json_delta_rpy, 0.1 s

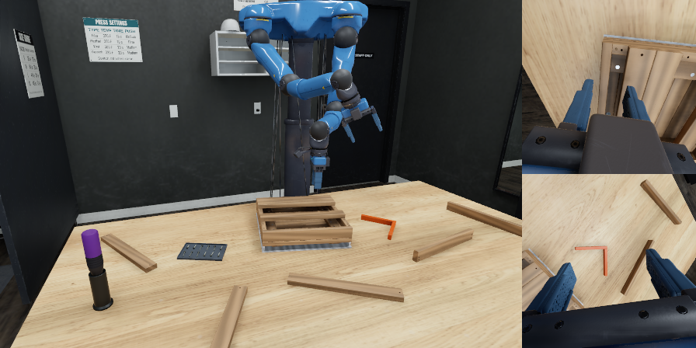R 552 253 1116, -13 48 -87, 18 87 46, 94. L 519 80 895, 0 -1 -100, 99 12 0, 42. Base. Camera 1751 -1 1317, -95 -12 -30, -12 99 -1

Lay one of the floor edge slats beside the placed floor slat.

{"base": {"forward": -8.9, "left": 19.1, "turn_left": -0.7}}
